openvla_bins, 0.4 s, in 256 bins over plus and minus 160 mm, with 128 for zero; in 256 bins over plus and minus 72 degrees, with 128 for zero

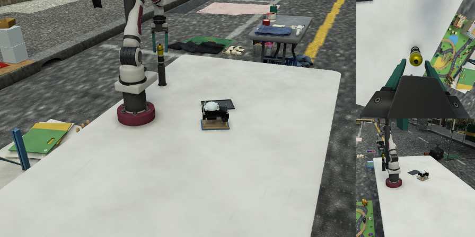R -92 -359 1915, 2 94 33, -99 -1 11, 51. Camera 1535, -4 -88 -47

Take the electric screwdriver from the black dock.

128 156 130 128 128 128 164
